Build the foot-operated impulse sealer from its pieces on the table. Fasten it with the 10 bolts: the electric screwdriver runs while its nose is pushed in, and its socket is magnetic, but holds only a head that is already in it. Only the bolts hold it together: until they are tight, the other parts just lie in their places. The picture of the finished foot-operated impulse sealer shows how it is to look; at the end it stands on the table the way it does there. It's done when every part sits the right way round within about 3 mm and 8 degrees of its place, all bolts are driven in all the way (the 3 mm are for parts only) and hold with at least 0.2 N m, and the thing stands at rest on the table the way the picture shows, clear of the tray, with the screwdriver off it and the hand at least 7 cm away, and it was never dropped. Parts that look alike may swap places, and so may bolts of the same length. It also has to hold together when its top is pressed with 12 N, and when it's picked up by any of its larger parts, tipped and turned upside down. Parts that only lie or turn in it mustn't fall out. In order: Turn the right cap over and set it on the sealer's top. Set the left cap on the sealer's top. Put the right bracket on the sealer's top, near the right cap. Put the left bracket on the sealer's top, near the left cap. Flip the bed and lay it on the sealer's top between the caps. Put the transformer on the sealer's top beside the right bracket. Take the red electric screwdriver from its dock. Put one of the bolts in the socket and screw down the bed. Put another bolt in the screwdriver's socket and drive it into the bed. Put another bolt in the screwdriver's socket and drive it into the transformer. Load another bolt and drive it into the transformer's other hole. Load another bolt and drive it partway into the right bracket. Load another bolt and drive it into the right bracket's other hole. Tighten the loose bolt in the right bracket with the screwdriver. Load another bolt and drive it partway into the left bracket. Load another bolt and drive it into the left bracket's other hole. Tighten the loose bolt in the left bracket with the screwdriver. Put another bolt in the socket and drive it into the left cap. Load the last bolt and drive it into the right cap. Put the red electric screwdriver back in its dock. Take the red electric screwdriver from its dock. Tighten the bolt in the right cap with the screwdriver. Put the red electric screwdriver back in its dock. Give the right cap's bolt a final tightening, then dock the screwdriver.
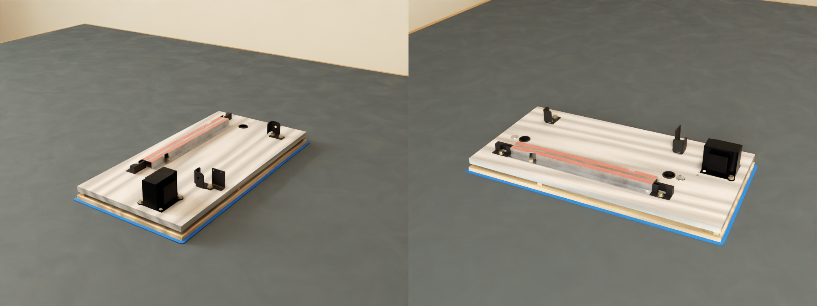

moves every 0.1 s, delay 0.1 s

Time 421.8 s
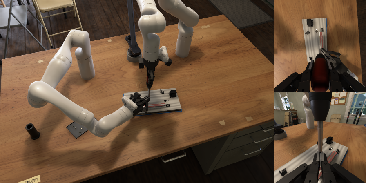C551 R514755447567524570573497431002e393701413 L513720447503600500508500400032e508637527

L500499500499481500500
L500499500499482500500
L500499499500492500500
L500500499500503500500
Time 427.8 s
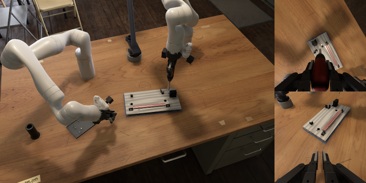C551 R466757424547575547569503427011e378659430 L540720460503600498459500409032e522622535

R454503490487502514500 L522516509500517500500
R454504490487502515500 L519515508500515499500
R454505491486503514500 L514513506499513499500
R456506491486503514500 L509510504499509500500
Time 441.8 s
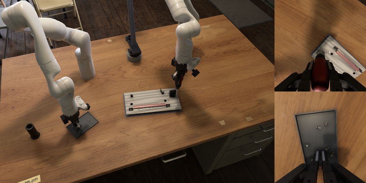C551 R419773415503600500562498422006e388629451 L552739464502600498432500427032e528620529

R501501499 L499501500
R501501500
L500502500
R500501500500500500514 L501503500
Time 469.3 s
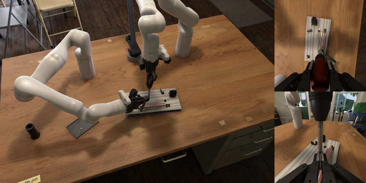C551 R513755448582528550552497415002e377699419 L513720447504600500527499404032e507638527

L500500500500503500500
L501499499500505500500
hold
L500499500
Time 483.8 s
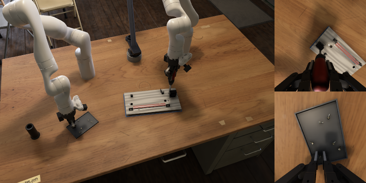C551 R414774418503600499548498412007e389627453 L543739471502600496432499426032e527618538

L498499499
L500499498
L502499499
hold
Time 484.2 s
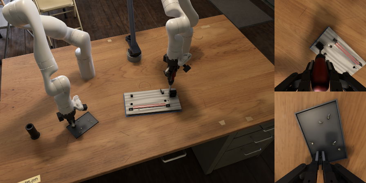C551 R414774418503600499547498412006e389627453 L543739471503600497432500427032e526618538

L501499501
L500499502
L499499501
hold
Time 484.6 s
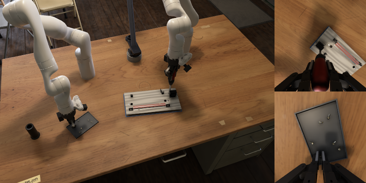C551 R414774418503600499547498412006e389627453 L543738471502600496432499427032e527618539

L499500499
L500501499
L501501500
hold
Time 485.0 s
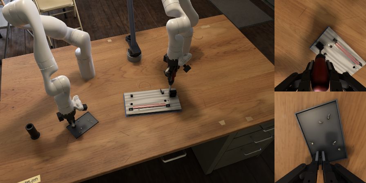C551 R414774418503600499547498412006e389627453 L543739471503600496432499427032e526618538

hold
hold
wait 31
R501499499 L500500499
R502498499
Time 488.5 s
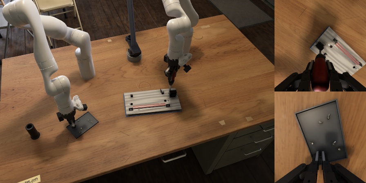C551 R414774418503600499547498412006e389627453 L543739471502600496432499427032e527618538

R503498499 L501500500
R504499499 L501500501
R504501500 L500500501
R503501500
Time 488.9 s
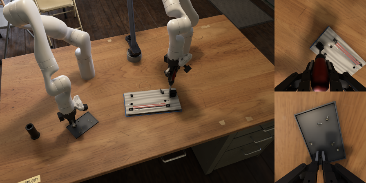C551 R415773417503600499548498412006e390626453 L544739471502600496432499426032e527618538

L499500500500501499500
R500501500 L500500499
hold
R500500501500500500514 L501501499
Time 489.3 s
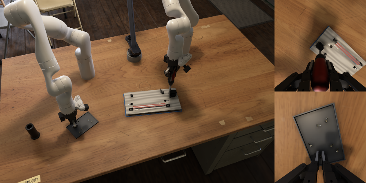C551 R416774417503600499548498412006e390627453 L543739471503600496432499427032e527618538

R500499500500500500505 L501503500
L500504500
R499498500 L500505500
R499497500500499500500 L500505500
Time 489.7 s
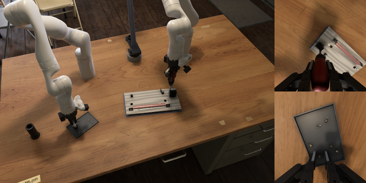C551 R416774417503600499548498412015e390627453 L543740471502600497432499427032e527618537

R497495498500497500500
R495494497500495500500 L500504500
R493494496500494500500 L501504500
R493496495500493500500 L501504500e494504499
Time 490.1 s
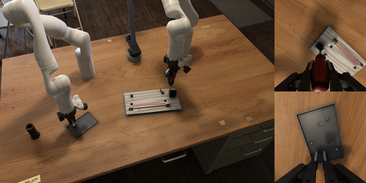C551 R415772417503600499551498414011e389626454 L543740471502600497432499427032e526619537

R494498496500493500503
R497499498500495500500 L500504501
R498500498 L500505501
R499500499500500500494
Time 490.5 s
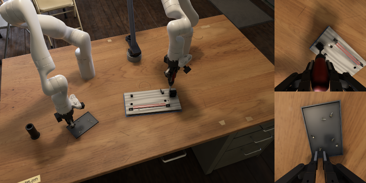C551 R412770415503600499559498419015e386626456 L543740471502600497432499427032e526619537

L500505500
hold
hold
hold
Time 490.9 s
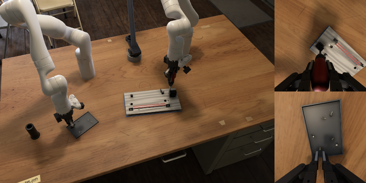C551 R412770415503600499559498419008e385627455 L543741471502600497432499427032e525619537

hold
hold
hold
hold
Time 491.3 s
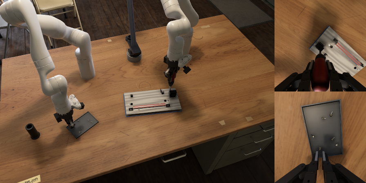C551 R412770415503600499559498419008e385627455 L543741471502600497432499427032e525619537

L500505500
hold
hold
hold
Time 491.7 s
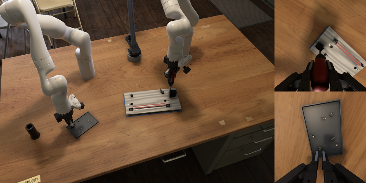C551 R412770415503600499559498419008e385627456 L543741471502600497432499427032e525620537

hold
hold
hold
L500504501
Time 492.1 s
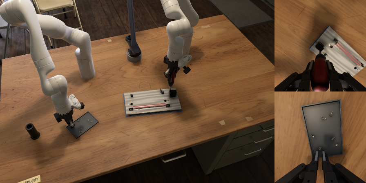C551 R412770415503600499559498419008e385627456 L543741471502600497432499427032e525620537

hold
hold
L500505500
hold
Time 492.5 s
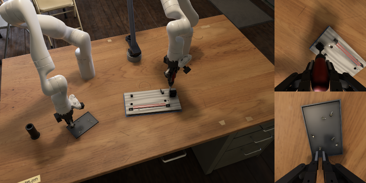C551 R412770415503600499559498419008e385627455 L543741471502600497432499426032e525619537

hold
hold
hold
hold
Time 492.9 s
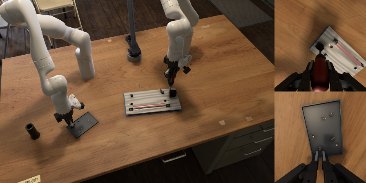C551 R412770415503600499559498419008e385627455 L543741471502600497432499427032e525620537

hold
hold
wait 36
R500501500 L500504501
R500502500 L500503501
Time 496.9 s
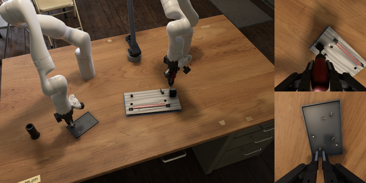C551 R412770415503600499559498419008e385627455 L543741471502600497432499427032e525619537

R500504500 L500501501
R500506500 L500498500
R499507500 L500494500
R500506500 L499489501
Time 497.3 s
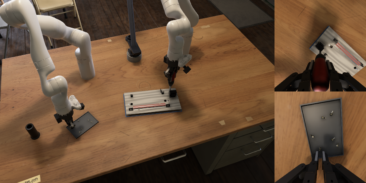C551 R412772415503600499559498419008e385627454 L543740471502600497432499427032e526619537

R500505500 L499483501
R500504500 L499482500
R499503501500500500492 L499485500
L499488500
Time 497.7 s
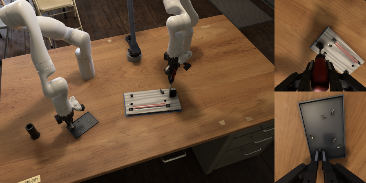C551 R412774415503600499559498419008e386629453 L543735471503600496432499427032e527617541

R501501500 L499492500
L499495500
L500498500
hold
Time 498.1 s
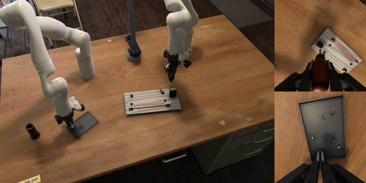C551 R412774415503600499559498419002e386629453 L543731471503600496432499427032e529616542

hold
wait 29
R501501500500500500514
R501501500500500500505
hold
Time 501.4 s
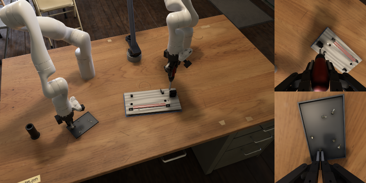C551 R412774415503600499559498419002e386629453 L543731471503600496432499427032e529616542

hold
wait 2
R500501501
R500500501
R500498501
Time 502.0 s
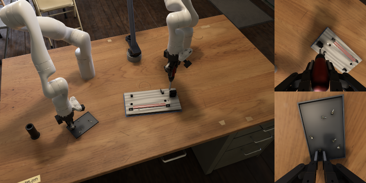C551 R412774415503600499559498419011e386629453 L543731471503600496432499427032e529616542

R499495501
R499493499
R500493499
R500495500
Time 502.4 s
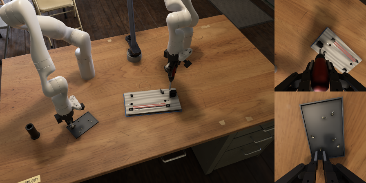C551 R412772415503600499559498419011e386628454 L543731471503600496432499427032e529616542

R500497500
R500499500
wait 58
R500500500500500500503
R500498500
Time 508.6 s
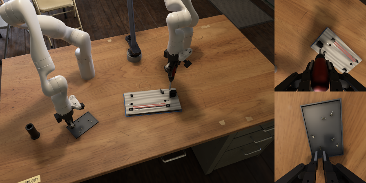C551 R412771415503600499559498419011e385627455 L543731471503600496432499427032e529616542

R500496500500499500500
R500495500500498500496
R500496500500498500500
R500497500
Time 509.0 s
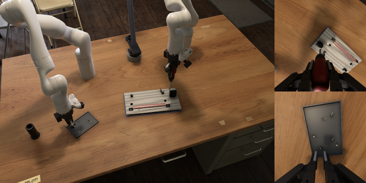C551 R412770415503600500560498420012e385626456 L543731471503600496432499427032e529616542

R501498500500499500500
hold
hold
hold
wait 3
